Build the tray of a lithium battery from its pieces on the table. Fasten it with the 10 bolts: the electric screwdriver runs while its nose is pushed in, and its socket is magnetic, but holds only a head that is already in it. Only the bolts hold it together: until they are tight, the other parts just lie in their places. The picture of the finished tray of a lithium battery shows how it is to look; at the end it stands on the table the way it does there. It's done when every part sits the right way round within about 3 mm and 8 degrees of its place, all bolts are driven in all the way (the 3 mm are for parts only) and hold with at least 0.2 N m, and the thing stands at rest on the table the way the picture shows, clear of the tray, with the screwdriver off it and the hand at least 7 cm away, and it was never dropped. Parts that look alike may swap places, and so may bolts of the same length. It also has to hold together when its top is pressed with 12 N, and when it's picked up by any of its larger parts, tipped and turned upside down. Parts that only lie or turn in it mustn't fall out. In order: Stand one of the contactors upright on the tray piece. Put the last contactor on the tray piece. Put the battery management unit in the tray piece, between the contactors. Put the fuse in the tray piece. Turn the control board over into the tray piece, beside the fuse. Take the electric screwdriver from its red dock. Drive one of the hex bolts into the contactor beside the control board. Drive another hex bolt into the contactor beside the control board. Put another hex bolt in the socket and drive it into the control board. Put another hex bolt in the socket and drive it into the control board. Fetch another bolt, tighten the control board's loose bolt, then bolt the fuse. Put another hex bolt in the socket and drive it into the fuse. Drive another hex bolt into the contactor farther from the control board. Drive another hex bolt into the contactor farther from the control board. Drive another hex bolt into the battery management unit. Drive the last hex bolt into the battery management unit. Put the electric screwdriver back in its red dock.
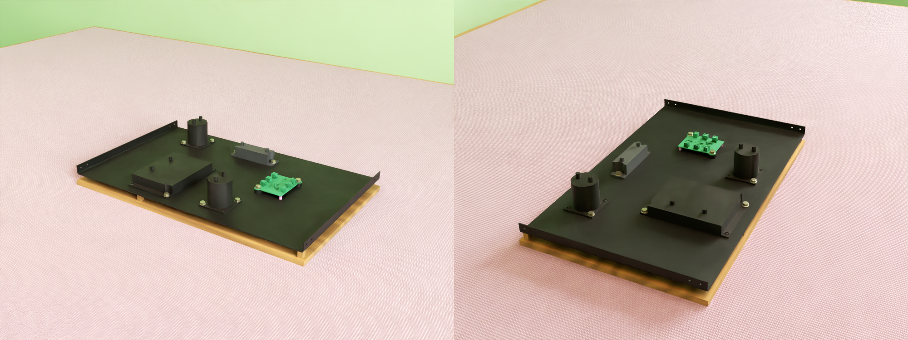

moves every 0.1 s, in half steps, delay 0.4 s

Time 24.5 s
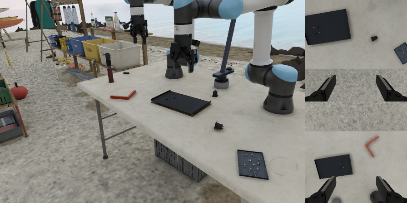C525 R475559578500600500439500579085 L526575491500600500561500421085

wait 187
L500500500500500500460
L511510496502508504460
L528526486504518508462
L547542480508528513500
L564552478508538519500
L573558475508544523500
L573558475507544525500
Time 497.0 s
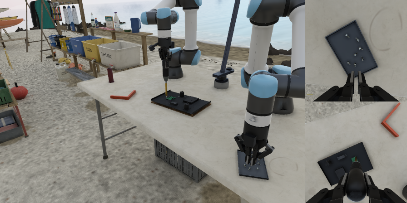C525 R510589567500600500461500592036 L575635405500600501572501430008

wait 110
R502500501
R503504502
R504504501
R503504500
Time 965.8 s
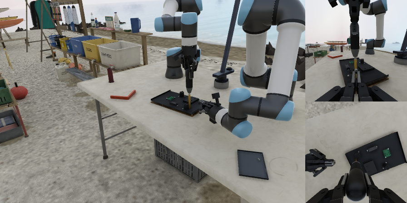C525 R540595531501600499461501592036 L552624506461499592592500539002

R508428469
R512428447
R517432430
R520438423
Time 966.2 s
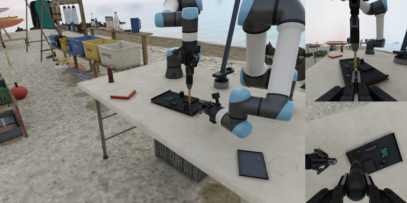C525 R540585530500600500461500592036 L552624506461499592592500539002

R525444426
R528448436
R526472465497500500500
R526496489
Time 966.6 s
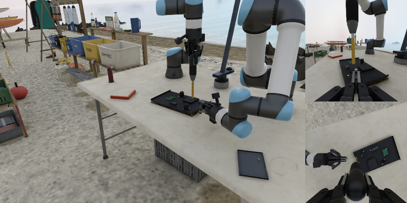C525 R543572518500600500461500592036 L551624506461499592592500539002

R517514500
R508522503 L500500500
R502518501500500500500
R498510499
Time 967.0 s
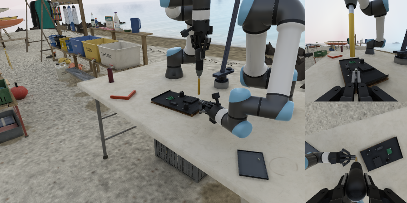C525 R549564507500600499461500592036 L552624506461499592592500539002

hold
R499500502
hold
hold
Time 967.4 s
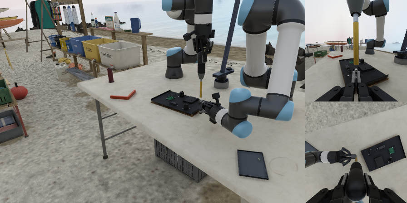C525 R550568507500600499461500592036 L552624506461499592592500539002

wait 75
R501502498
R501506498
R503508500
R503506500
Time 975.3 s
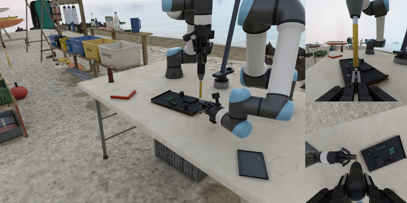C525 R550569508500600499461500592036 L552624506461499592592500539002

R500506500
R500506500
R500504500
R500506500
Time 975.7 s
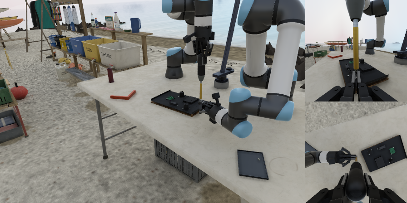C525 R551571507500600499461500592036 L552624506461499592592500539002

hold
hold
hold
hold
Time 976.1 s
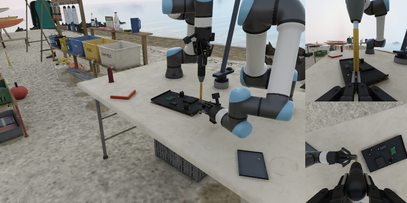C525 R551571507500600499461501592036 L552625506461500592592500539003

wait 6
R498500503
R498496506
R498494506
R498498503
R499502502
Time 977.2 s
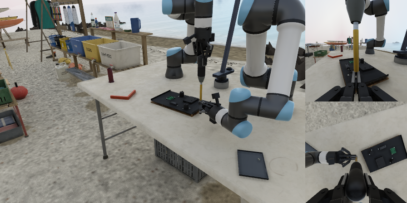C525 R551572507500600499461501592036 L551625506461500592592500539002

R500506500
R500508500
R500510500
R500508500
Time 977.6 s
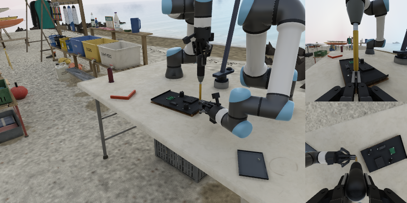C525 R550572508500600499461501592036 L552624506461499592592500539002

R500508500 L500496500
hold
hold
hold
